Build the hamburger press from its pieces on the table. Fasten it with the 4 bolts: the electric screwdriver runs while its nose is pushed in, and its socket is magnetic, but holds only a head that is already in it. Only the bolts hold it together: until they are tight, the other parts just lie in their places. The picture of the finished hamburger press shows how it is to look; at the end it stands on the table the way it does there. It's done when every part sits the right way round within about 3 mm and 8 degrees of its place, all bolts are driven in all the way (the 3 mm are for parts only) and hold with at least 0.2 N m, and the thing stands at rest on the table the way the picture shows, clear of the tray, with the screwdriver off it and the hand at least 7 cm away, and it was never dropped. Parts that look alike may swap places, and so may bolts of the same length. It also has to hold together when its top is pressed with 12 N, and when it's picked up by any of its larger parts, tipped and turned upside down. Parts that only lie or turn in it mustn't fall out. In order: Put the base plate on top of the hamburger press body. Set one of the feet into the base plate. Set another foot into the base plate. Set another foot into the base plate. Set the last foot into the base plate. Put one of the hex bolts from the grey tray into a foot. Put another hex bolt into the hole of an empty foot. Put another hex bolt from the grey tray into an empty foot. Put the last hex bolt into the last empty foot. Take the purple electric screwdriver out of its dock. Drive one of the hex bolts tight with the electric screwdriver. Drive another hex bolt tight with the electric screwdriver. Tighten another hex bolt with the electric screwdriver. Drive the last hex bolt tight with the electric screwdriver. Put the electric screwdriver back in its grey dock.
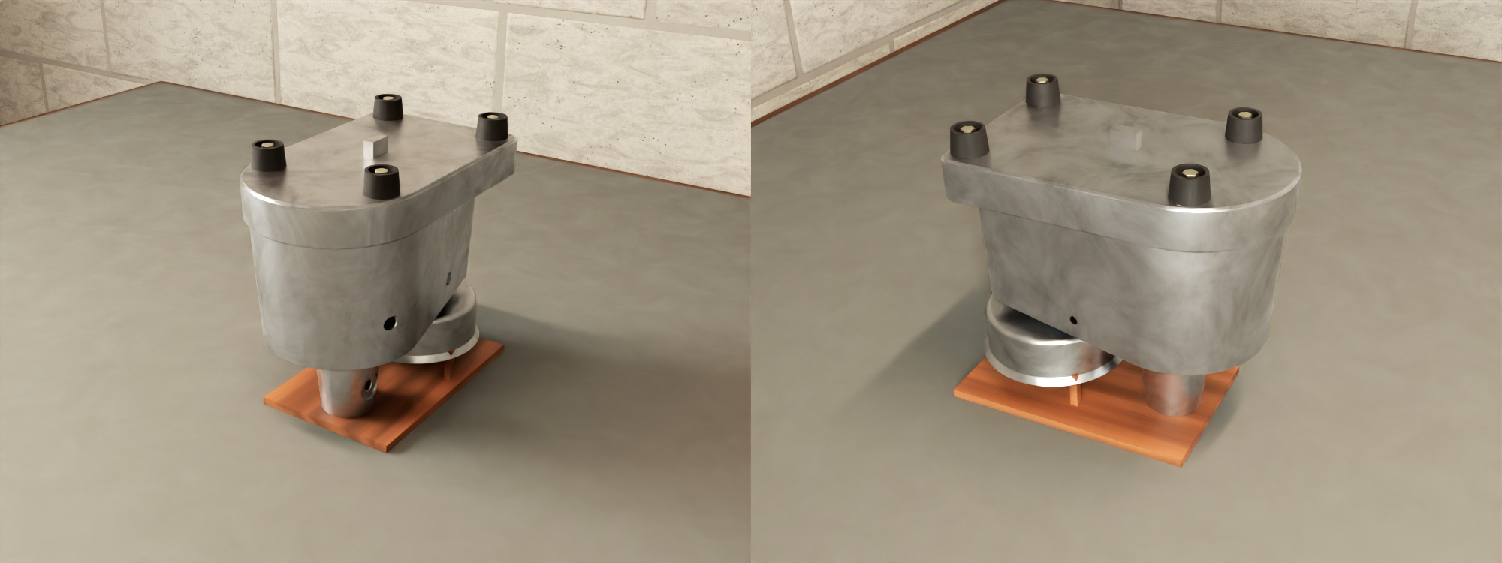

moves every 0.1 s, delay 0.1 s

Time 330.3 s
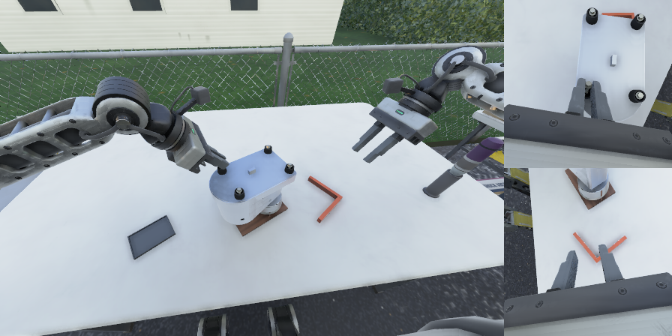C544 R570569334452587488477500597034e622534274 L484569326553578534545507411010e393542278 E493545

L496500499509501483500
L496501499508501484500
L497501499508501484500
L498500499507501486500
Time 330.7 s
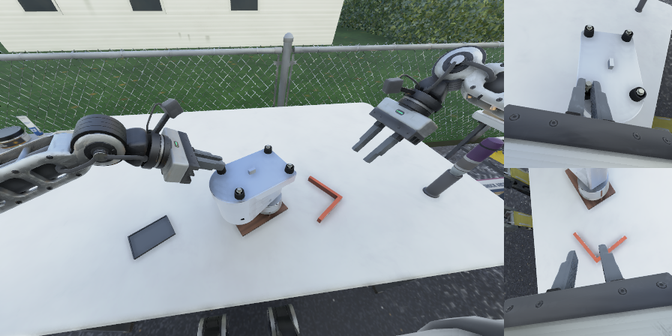C544 R570569334452587488477500597034e622534274 L482569325571557541545508411010e385549264 E493545

L498500499504500493500
L499500500501500498500
hold
hold
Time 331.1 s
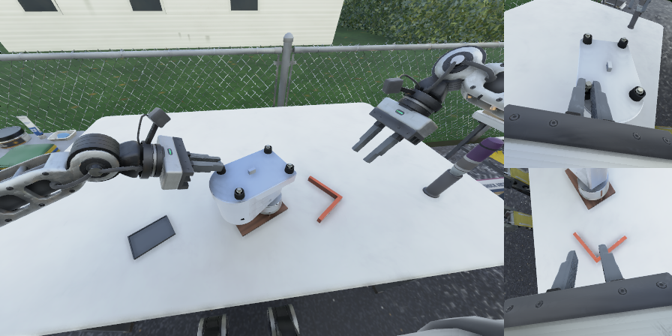C544 R570569334452587488477500597034e622534274 L481569325577548543545508411010e382552258 E493545

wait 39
L501500500
hold
L501500501
L501500501500500500515
